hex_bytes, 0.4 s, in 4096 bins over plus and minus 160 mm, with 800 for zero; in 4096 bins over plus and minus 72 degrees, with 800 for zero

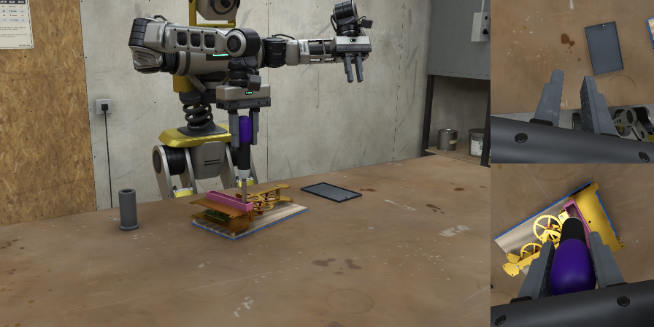R -3 236 1097, 1 100 -2, -87 0 -49, 35. L 322 137 1506, 10 90 -41, -97 0 -24, 20. Base. Camera 450, 0 25 97, 100 1 0

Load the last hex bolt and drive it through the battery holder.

800800800800800800FFF800800800800800800D1B800800800
